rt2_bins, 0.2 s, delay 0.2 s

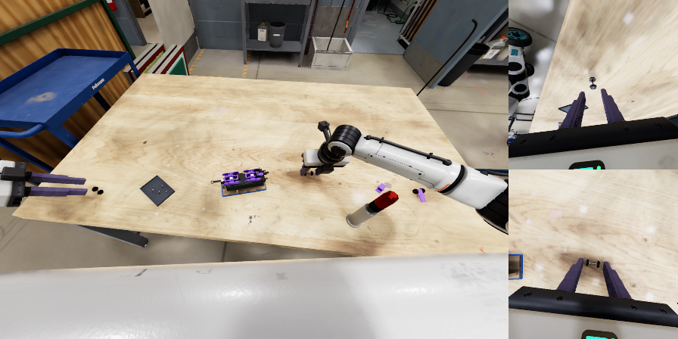R 495 -234 28, 28 0 -96, -1 -100 0, 49. L 438 579 69, 33 -52 -79, 85 53 1, 38. Base. Head -2 56. Camera 141 -3 582, 56 -2 -83, -4 -100 0

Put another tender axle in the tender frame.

0 128 128 129 128 128 126 196 128 128 128 128 128 128 179 128 128 128 128 128
